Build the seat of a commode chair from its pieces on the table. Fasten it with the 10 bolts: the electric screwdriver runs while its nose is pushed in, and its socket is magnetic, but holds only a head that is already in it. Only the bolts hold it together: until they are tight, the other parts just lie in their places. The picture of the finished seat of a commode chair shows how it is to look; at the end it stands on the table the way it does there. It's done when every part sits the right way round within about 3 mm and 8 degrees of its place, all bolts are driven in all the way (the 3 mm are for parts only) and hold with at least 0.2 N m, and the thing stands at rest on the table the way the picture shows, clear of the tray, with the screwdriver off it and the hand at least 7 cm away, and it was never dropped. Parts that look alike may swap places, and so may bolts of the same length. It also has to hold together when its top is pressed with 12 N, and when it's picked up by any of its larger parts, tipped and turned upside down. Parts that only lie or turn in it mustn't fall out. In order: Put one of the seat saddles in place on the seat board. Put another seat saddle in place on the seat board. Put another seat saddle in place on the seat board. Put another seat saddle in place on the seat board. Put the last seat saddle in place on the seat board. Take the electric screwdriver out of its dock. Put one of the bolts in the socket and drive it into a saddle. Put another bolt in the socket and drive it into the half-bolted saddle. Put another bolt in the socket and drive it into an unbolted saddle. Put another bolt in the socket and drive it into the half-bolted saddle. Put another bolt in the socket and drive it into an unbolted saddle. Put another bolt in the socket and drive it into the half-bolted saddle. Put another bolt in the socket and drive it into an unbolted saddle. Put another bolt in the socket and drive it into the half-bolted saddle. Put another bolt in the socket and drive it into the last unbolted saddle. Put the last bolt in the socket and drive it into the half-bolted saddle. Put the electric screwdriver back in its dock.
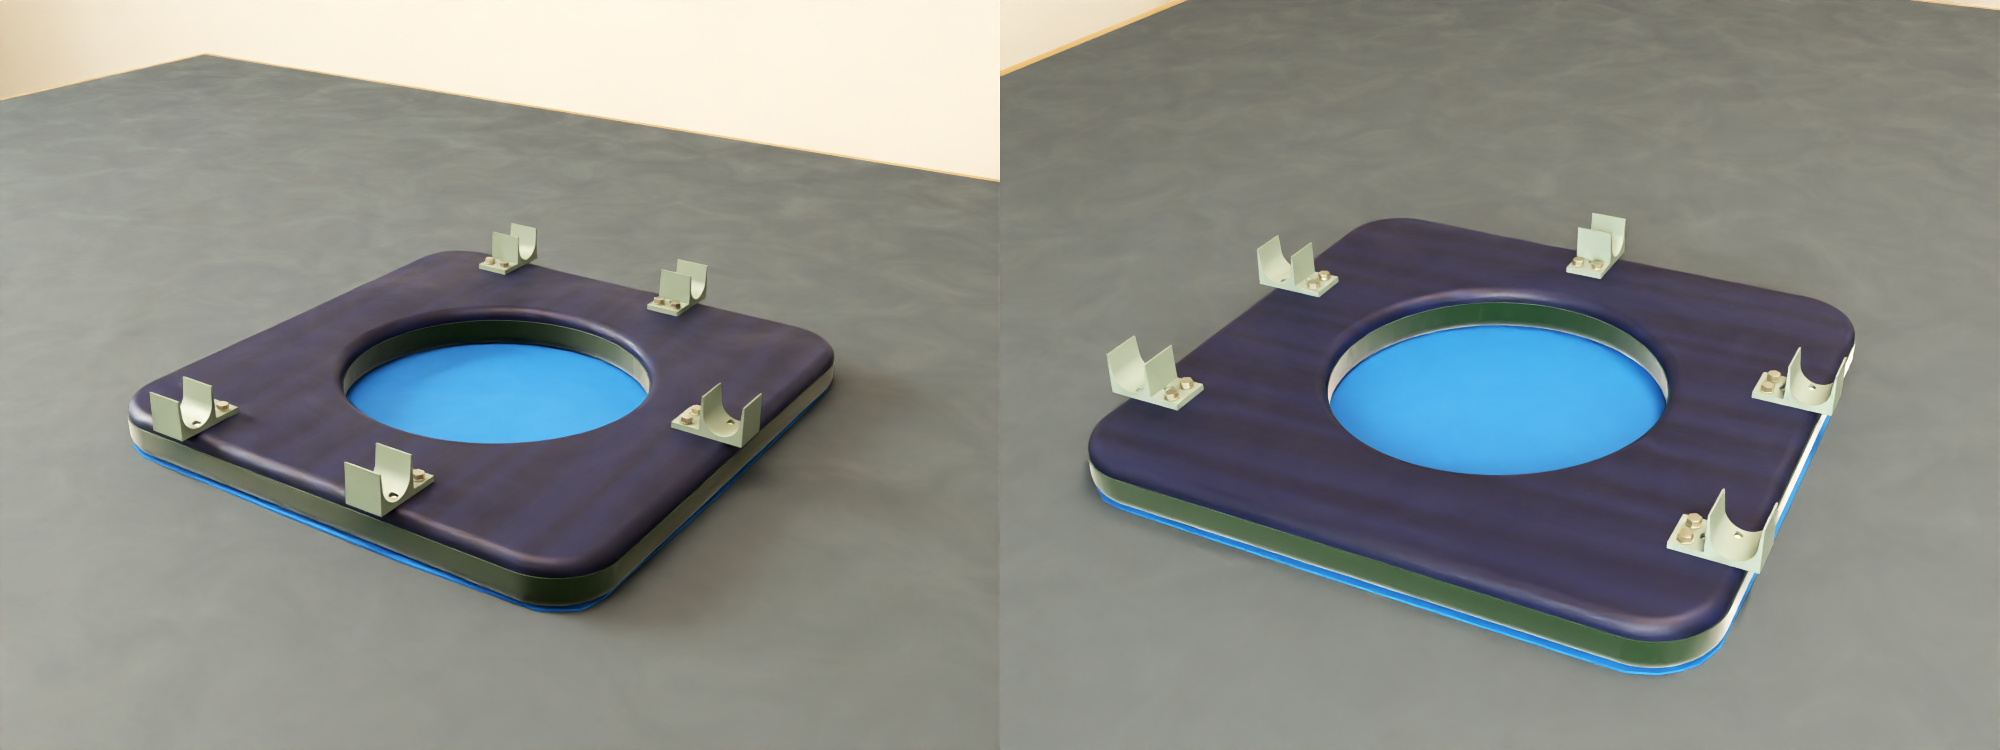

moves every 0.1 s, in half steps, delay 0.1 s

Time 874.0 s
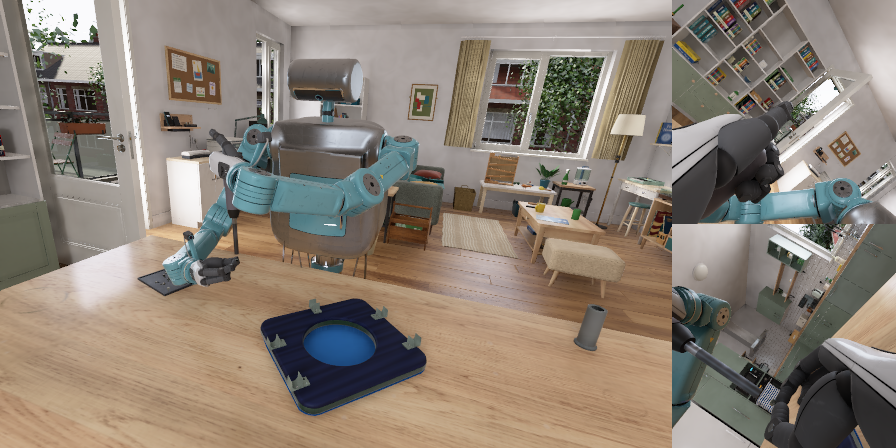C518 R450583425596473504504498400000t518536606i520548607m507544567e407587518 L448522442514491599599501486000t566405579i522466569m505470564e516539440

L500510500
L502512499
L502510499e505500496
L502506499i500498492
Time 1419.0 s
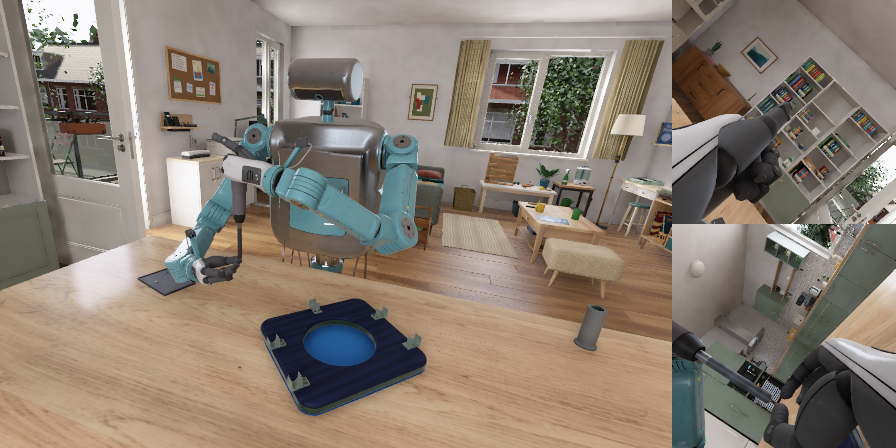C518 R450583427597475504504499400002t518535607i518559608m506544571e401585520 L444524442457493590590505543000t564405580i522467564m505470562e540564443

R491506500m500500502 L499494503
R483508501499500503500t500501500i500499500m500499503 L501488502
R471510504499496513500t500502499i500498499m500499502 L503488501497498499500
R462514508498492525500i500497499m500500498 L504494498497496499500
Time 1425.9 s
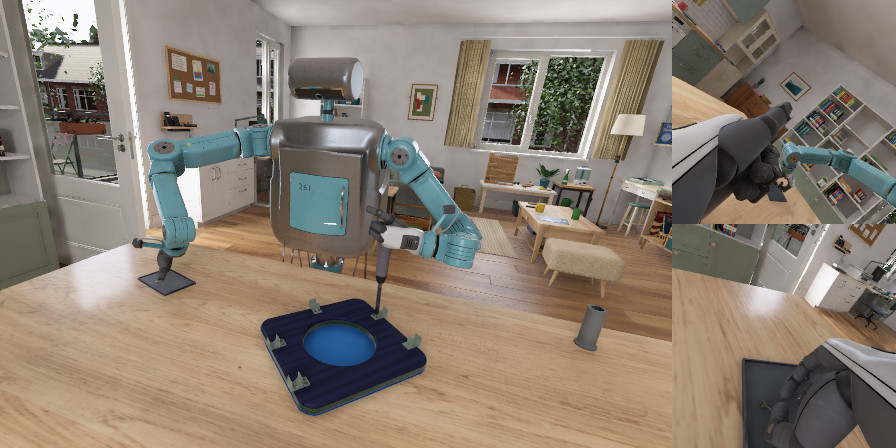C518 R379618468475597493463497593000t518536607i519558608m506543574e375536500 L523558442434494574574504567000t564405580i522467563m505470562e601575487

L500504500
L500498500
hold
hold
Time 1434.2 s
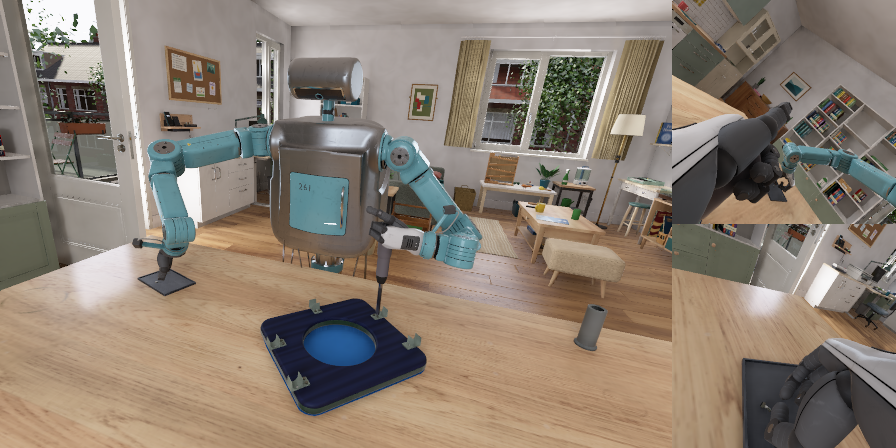C518 R379618468475597493463497593000t518536607i519558608m506543574e375536500 L523557442434494575574504567000t564405580i522467563m505470562e601575487

L500500500
L498504501
L498506501
hold
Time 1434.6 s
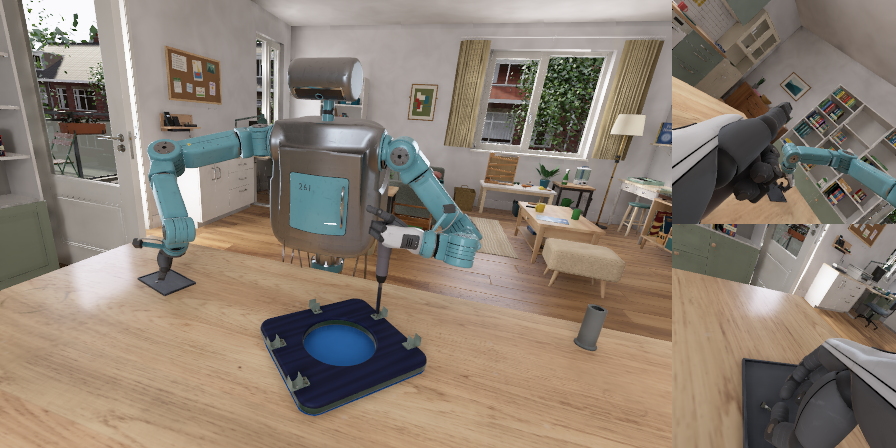C518 R379618468475597493463497593000t518536607i519558608m506543574e375536500 L523558442434494574574504567000t564405580i522467563m505470562e601575487

L500504500
L500504500
L500506500
L500504500
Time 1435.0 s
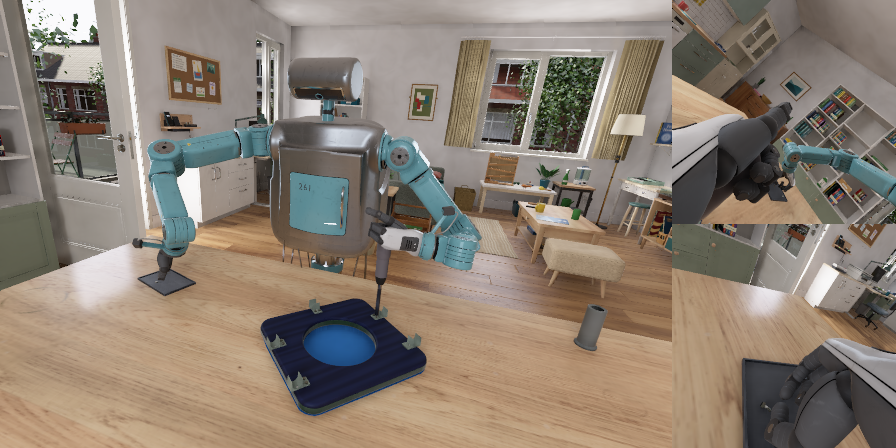C518 R379618468475597493463497593000t518536607i519558608m506543574e375536500 L523559442433494574574504567000t564405580i522467563m505470562e600576487

L500504500
L500504500
L500504500
L500498500
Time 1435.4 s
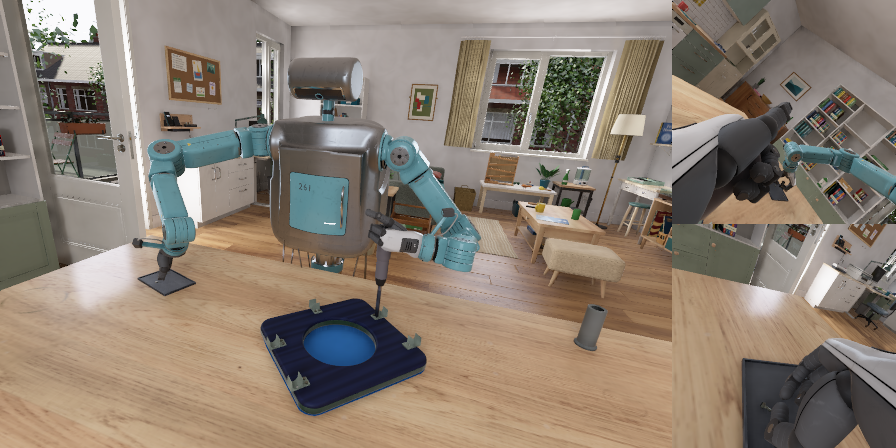C518 R379618468475597493463497593000t518536607i519558608m506543574e375536500 L523559442434494574574505567000t564405580i522467563m505470562e600576487

L500498500
hold
hold
hold
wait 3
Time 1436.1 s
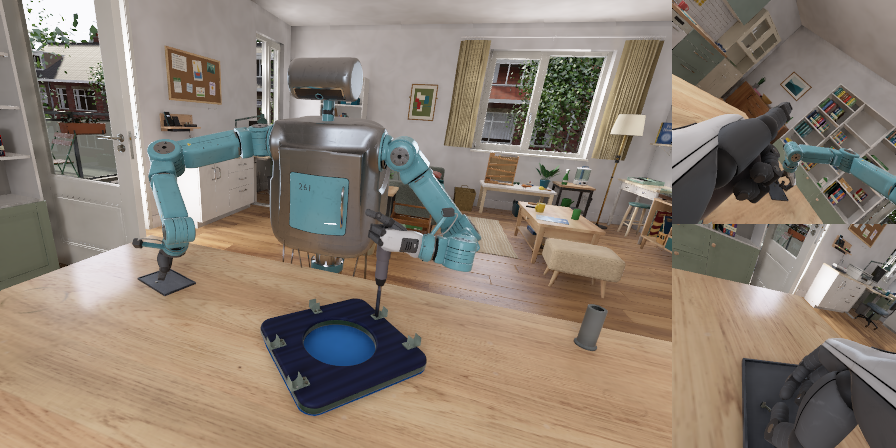C518 R379618468475597493463497593000t518536607i519558608m506543574e375536500 L523559442434494574574504567000t564405580i522467563m505470562e600576487

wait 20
L500500500
L500506500
L500510500
L500514500
L500512500
hold
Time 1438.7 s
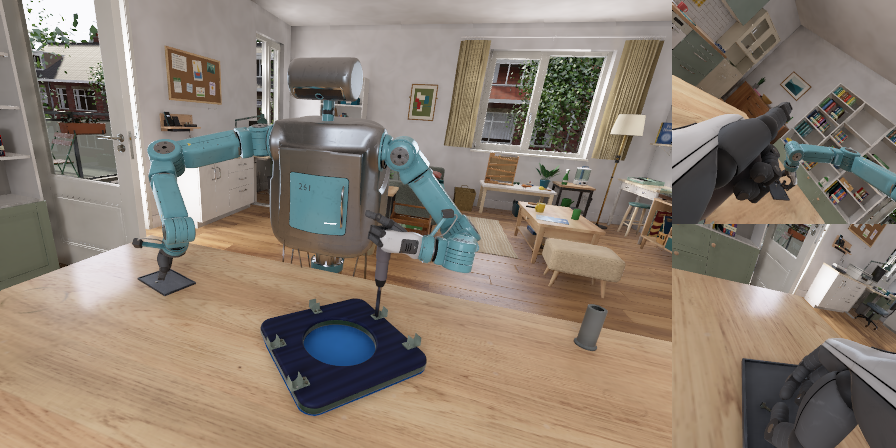C518 R379618468475597493463497593000t518536607i519558608m506543574e375536500 L523560442433495575574505567000t564405580i522467563m505470562e600576487

hold
hold
L500508500
hold
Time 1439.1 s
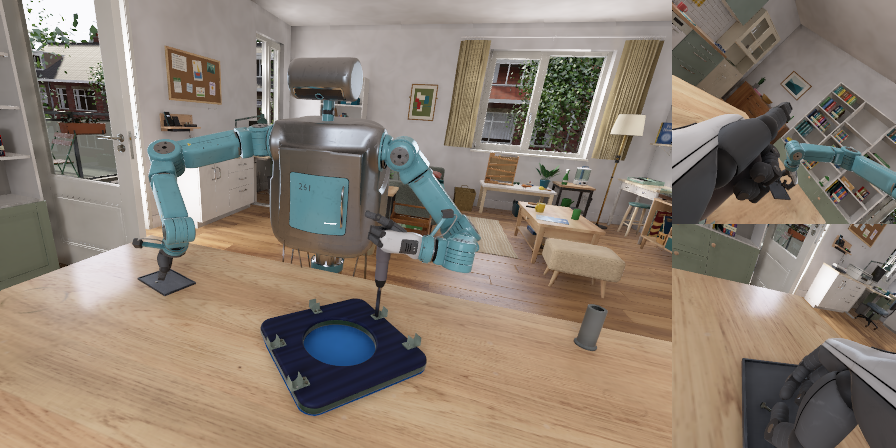C518 R379618468475597493463497593000t518536607i519558608m506543574e375536500 L523561442433496575574505567000t564405580i522467563m505470562e600576487

L500508500
L502508499
L502510499
hold
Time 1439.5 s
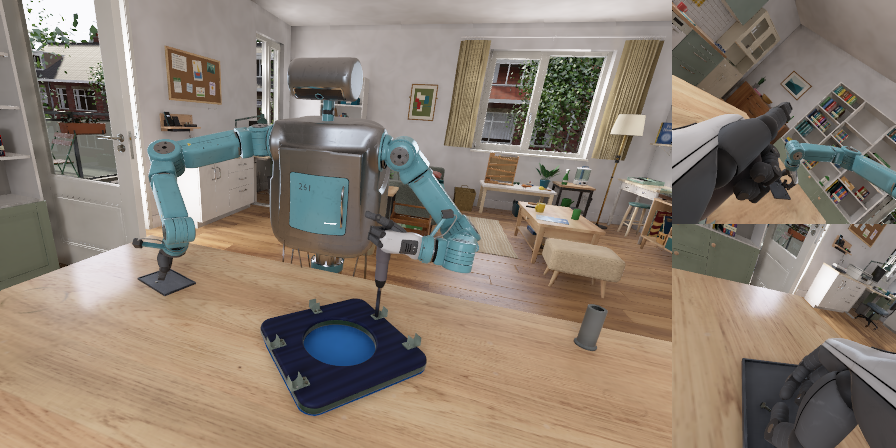C518 R379618468475597493463497593000t518536607i519558608m506543574e375536500 L523561442433496575574505567000t564405580i522467563m505470562e600576488

hold
hold
hold
L499508498
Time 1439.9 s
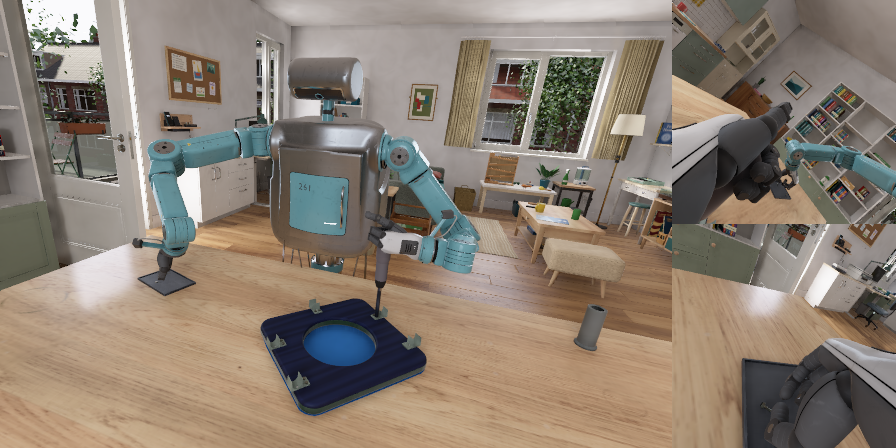C518 R379618468475597493463497593000t518536607i519558608m506543574e375536500 L523561442434496575574505567000t564405580i522467563m505470562e600576488

hold
L500510500
hold
hold
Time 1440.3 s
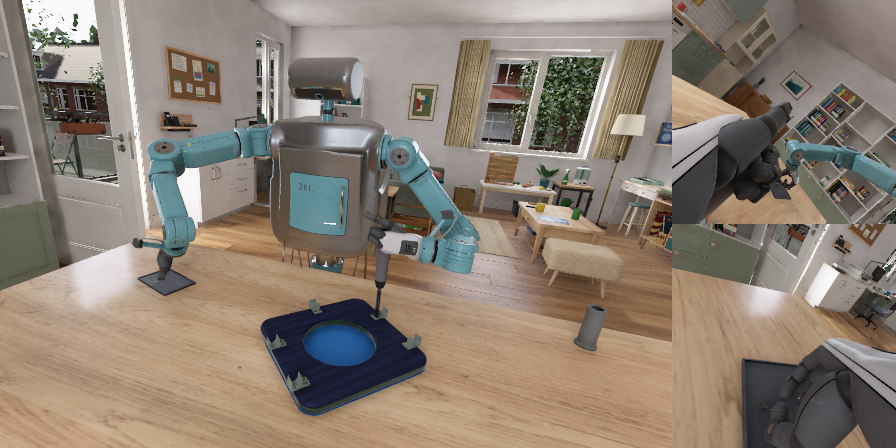C518 R379618468475597493463497593000t518536607i519558608m506543574e375536500 L523561442433496575574505567000t564405580i522467563m505470562e600576488

hold
hold
hold
hold
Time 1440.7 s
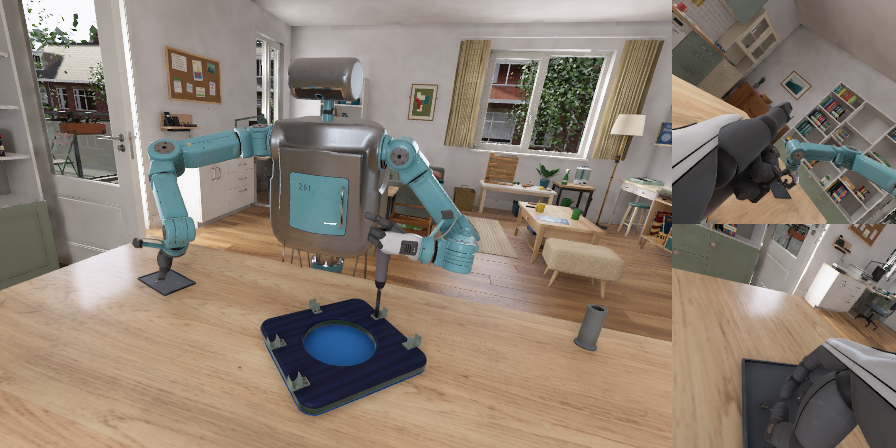C518 R379618468475597493463497593000t518536607i519558608m506543574e375536500 L523561442434496575574505567000t564405580i522467563m505470562e600576488

L501510497
hold
hold
hold
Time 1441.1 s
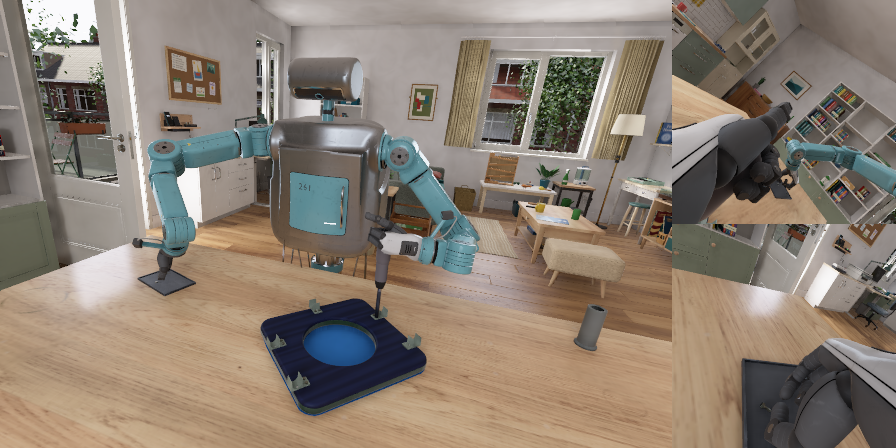C518 R379618468475597493463497593000t518536607i519558608m506543574e375536500 L523562442434496575574505567000t564405580i522467563m505470562e600576488

hold
L500510500
hold
hold
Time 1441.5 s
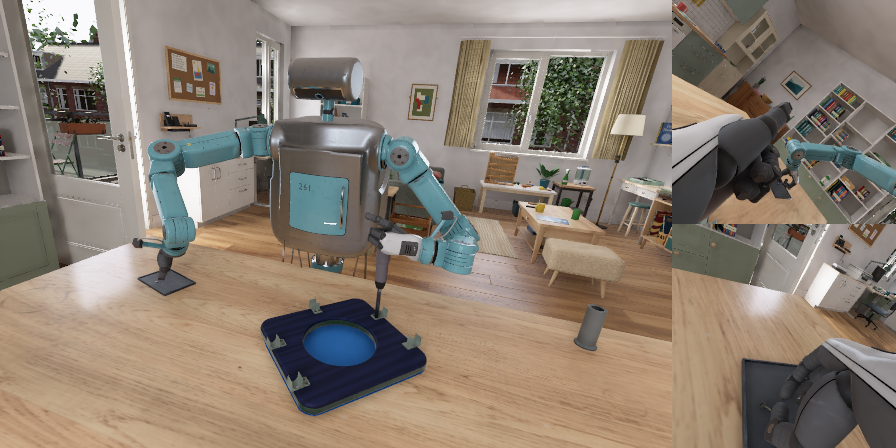C518 R379618468475597493463497593000t518536607i519558608m506543574e375536500 L523562442433496574574505567000t564405580i522466564m505469563e600576488

hold
hold
hold
hold
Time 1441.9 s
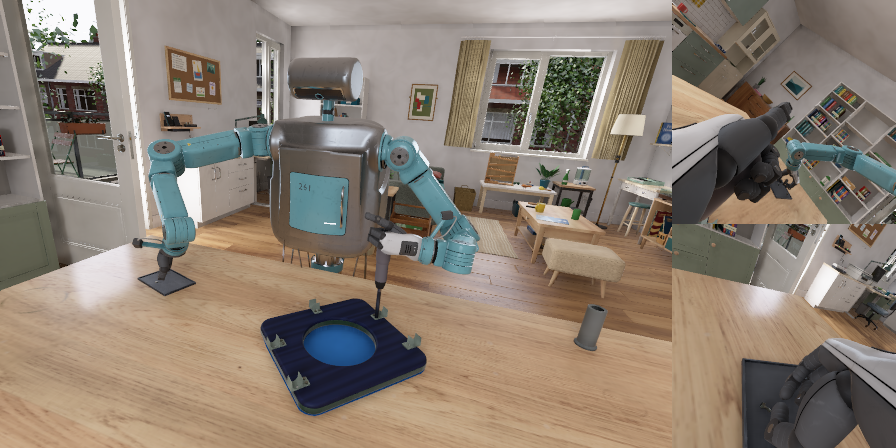C518 R379618468475597493463497593000t518536607i519558608m506543574e375536500 L523562442433496574574505567000t564405580i522467564m505469563e600576488

hold
Le448544516
hold
hold
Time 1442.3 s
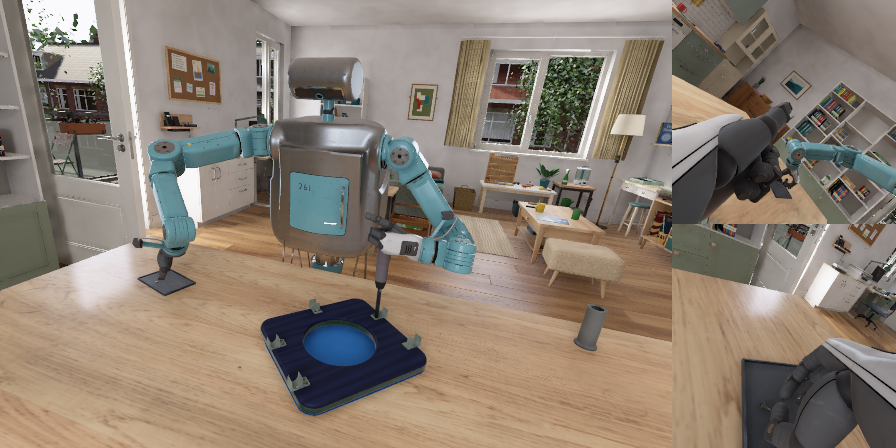C518 R379618468475597493463497593000t518536607i519558608m506543574e375536500 L523562442433496574574505567000t564405580i522467564m505469563e594581489

hold
hold
hold
hold
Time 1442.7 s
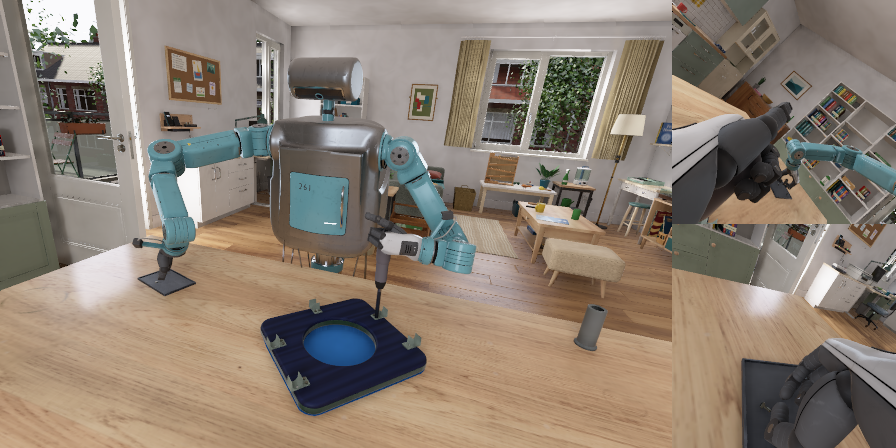C518 R379618468475597493463497593000t518536607i519558608m506543574e375536500 L523562442433496575574505567000t564405580i522467564m505469563e594581489

hold
hold
hold
hold
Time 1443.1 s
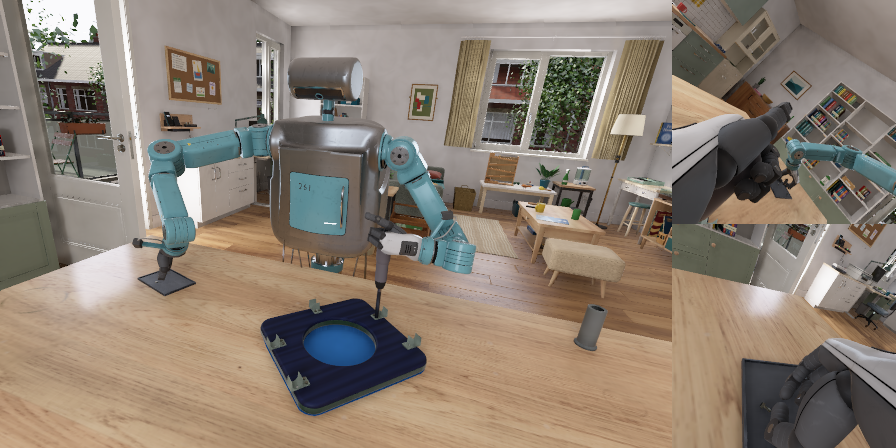C518 R379618468475597493463497593000t518536607i519558608m506543574e375536500 L523562442433496575574505567000t564405580i522467564m505469563e594581489

hold
hold
hold
hold
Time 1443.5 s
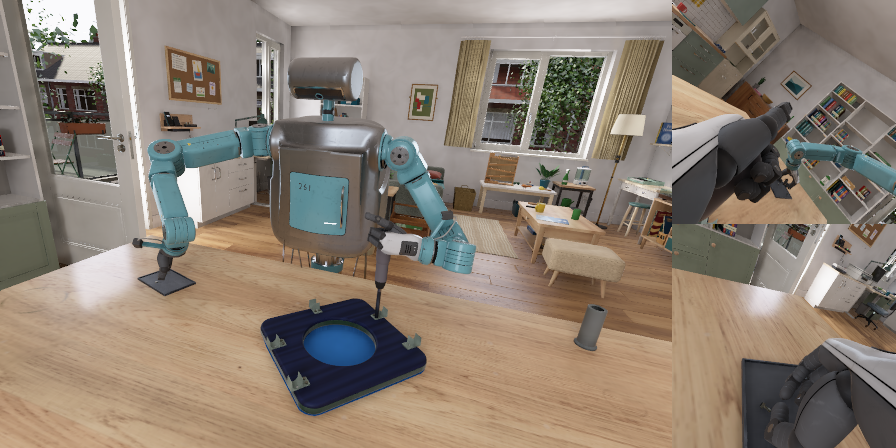C518 R379618468475597493463497593000t518536607i519558608m506543574e375536500 L523562442433496575574505567000t564405580i522467564m505469563e594581489

hold
hold
hold
hold
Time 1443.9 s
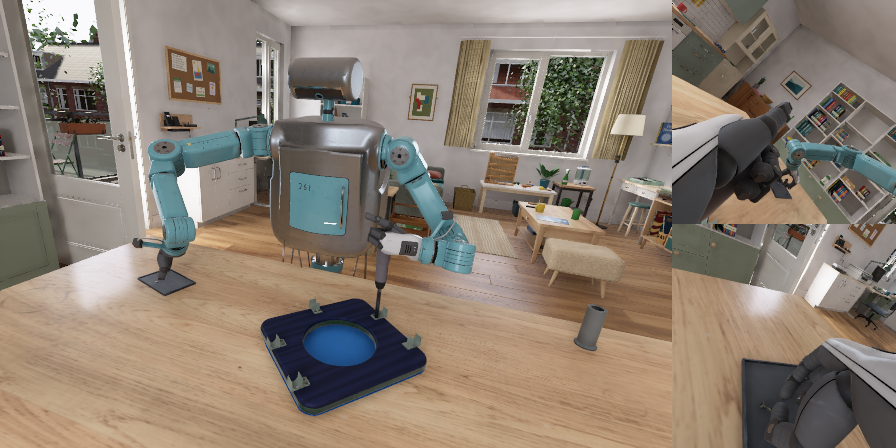C518 R379618468475597493463497593000t518536607i519558608m506543574e375536500 L523562442433496575574505567000t564405580i522467564m505469563e594581489

hold
hold
hold
hold
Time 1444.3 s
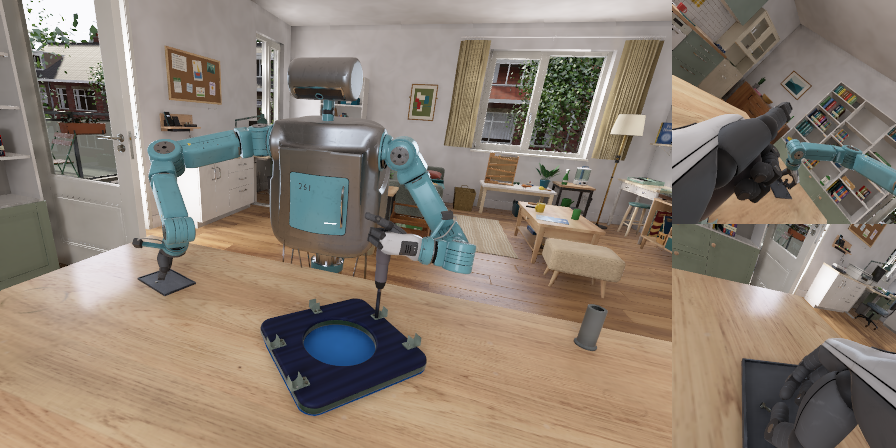C518 R379618468475597493463497593000t518536607i519558608m506543574e375536500 L523562442433496575574505567000t564405580i522467564m505469563e594581489

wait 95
R499504498500498500500 L499506498
R497508497500496500500 L500504500
R494514496500494500500 L500496500
R494518496502494499500 L500488500
R495518498502494499500 L499478498
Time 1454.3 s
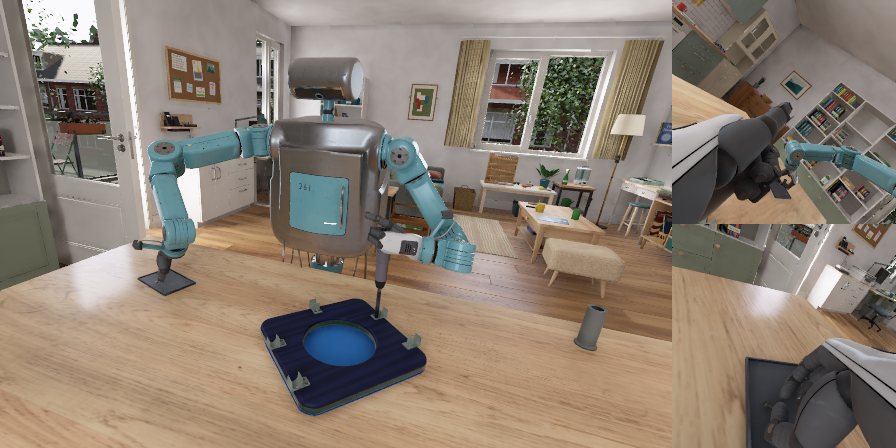C518 R378621468475597493460497592000t518536607i519558608m506543574e376537500 L523560442434496575574504567000t564405580i522467564m505470563e594581489

R496516500 L501464497
R498512501 L500460500
R500508500 L500468500
R502506499 L500480500
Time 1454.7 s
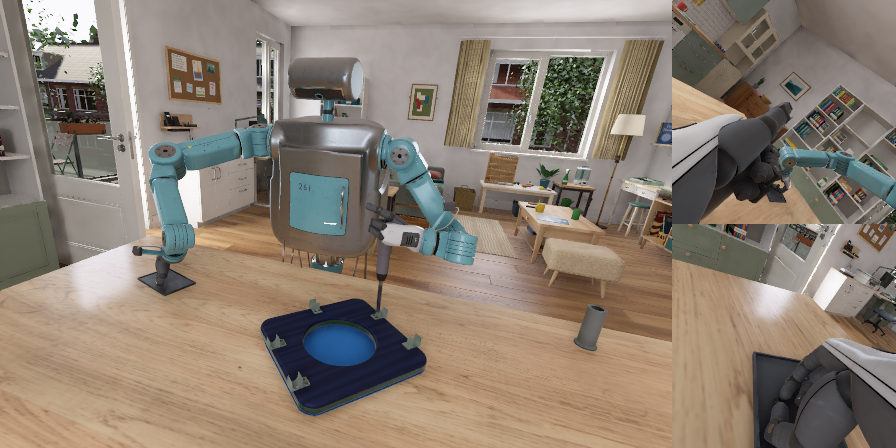C518 R377623468476597493458496591000t518536607i519558608m506543574e376538499 L523553442434494575574504567000t564405580i522467564m505470563e595580487

hold
hold
hold
hold
Rt499499501
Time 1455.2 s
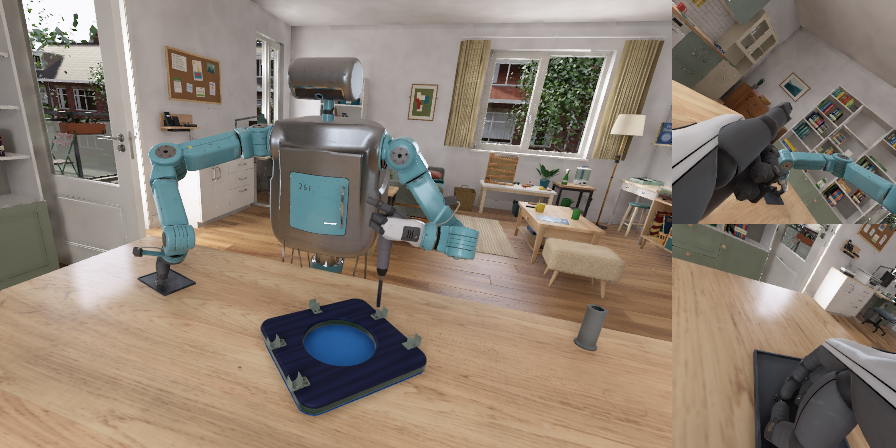C518 R378623468476597492458497591000t518536606i519558608m506543574e376538499 L523552442434494574574504567000t564405580i522467564m505470563e595580487

hold
Rt499498501
hold
hold
hold
Rt499498501
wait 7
Rt498497502
hold
Rt499499501i500498499
R500504500t500503501i501494500
hold
Rt500503500i500495500
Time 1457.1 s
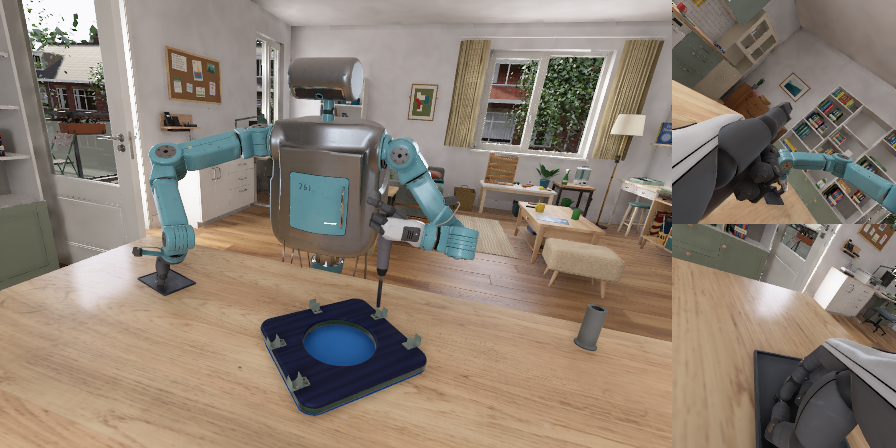C518 R378623467476597492458497591000t518539606i519553608m506543574e376538499 L523552442434494574574504567000t564405580i522467564m505470563e595580487

Rt500503500
Rt500503500
Rt500500499i501498498
Rt500501498i501496497m500500497
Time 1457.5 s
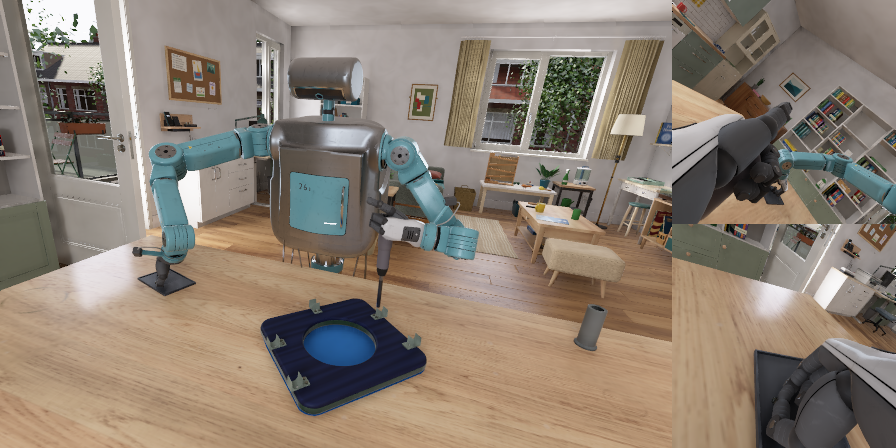C518 R378623467476597492458497591000t518539606i519552608m506543574e376538499 L523552442434494574574504567000t564405580i522467564m505470563e595580487

hold
R500500500t500502499m500500497
R500498500m500500497
Rt500503499m500500497
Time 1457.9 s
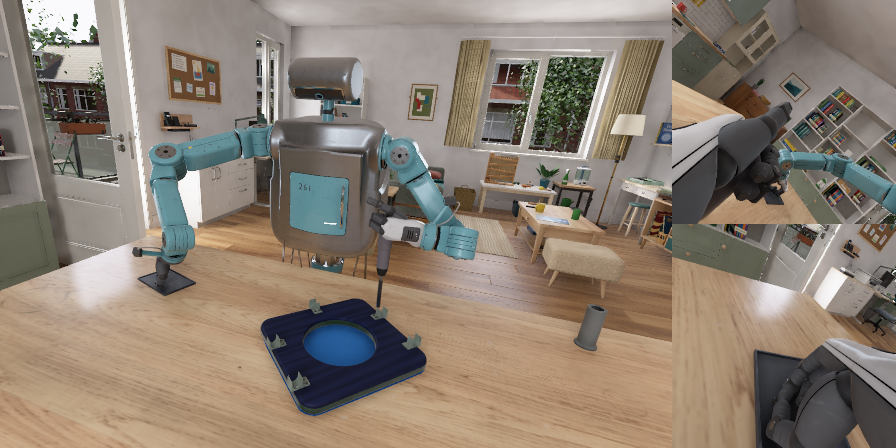C518 R378623467476597492458497591000t518538605i519551607m506543570e376538499 L523552442434494574574504567000t564405580i522467564m505470563e595580487

Rm500500497
Rm500500497
Rm500500497
Rm500500497
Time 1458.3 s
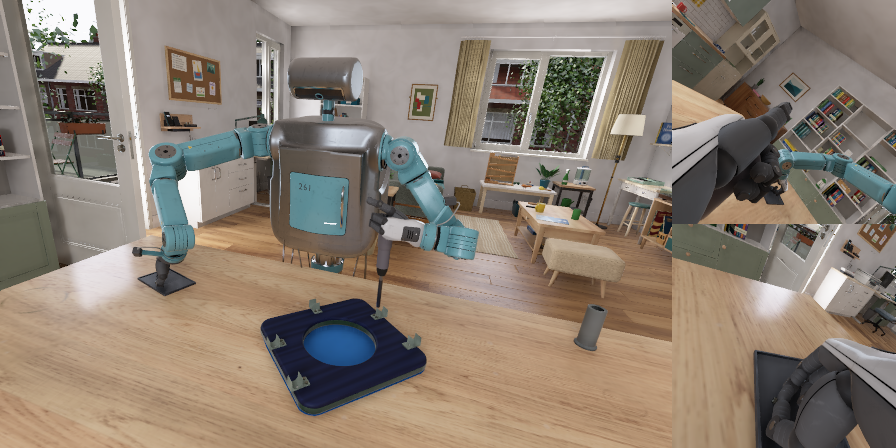C518 R378623467476597492458497591000t518539606i519551607m507543567e376538499 L523552442434494574574504567000t564405580i522467564m505470563e595580487

Rm500501498
hold
Rm500501499
R500496500t500502499i500497499
R500490500
R500484500m500500501
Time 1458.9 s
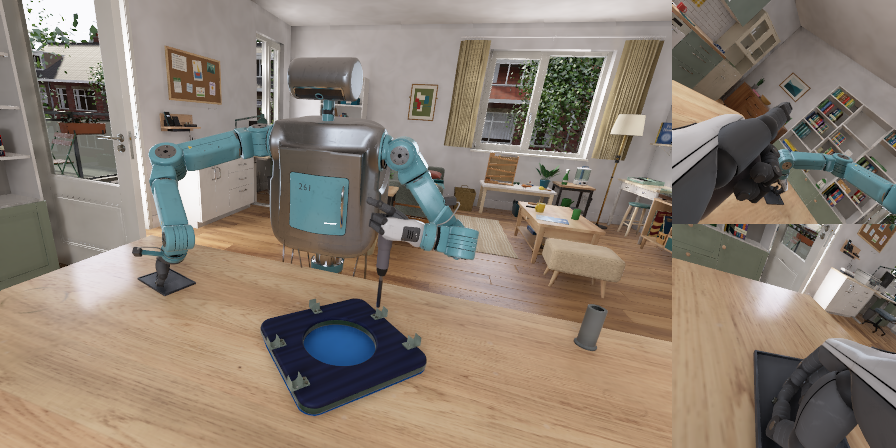C518 R378623467476597492458497591000t518538606i519551608m507545564e376538500 L523552442434494574574504567000t564405580i522467564m505470563e595580487

R500480500i500498499
R500480500m500500502
R501484502
R499492503
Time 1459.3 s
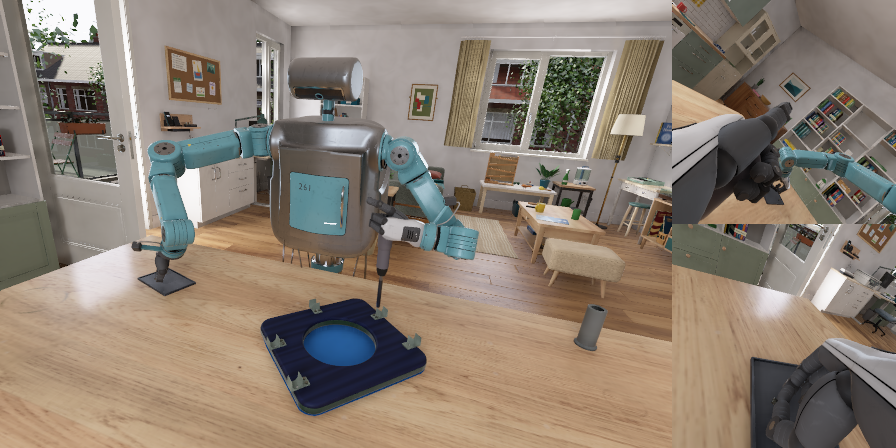C518 R378619467476597492458497591000t518538606i519551608m507545565e375536500 L523552442434494574574504567000t564405580i522467564m505470563e595580487

R498496501m500500501
hold
hold
hold
